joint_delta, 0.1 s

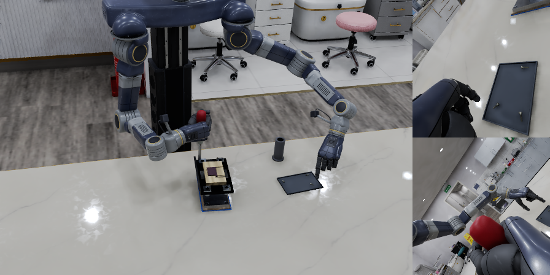R joints 66 6 -70 95 103 -98 7, 278 5 248, -78 63 8, 63 77 8, 0, tips 35 63 103, 20 36 71, 5 36 68, -9 32 63, -22 31 60. L joints 70 64 -89 62 102 -62 -70, 508 385 59, 0 -1 -100, -62 78 -1, 55, tips 15 0 125, 15 -97 125, 6 -44 74, -10 -40 66, -22 -39 59. Torso joints 590. Base. Camera 1620 -558 1149, -76 32 -57, 38 93 2

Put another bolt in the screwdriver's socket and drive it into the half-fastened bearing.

R497500500483507499493500t499502499i502510484m500509488r499511492l500509489 L461483513466510487446487t500491492i500512492m500500500r500500500l500500500 B500500500
